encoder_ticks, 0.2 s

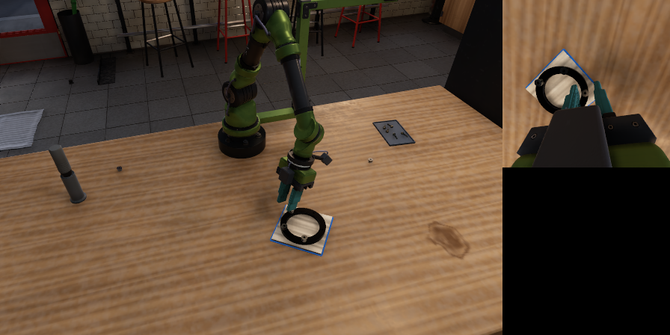R joints -27 23 -14 118 -27 46 82, 374 36 61, 9 -25 -96, -93 -37 0, 30. Camera 1023 -227 782, -74 19 -65, 26 96 -2
1746,2311,1884,3385,1739,2566,2985,30

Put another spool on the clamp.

1785,2263,1859,3421,1736,2573,2949,30
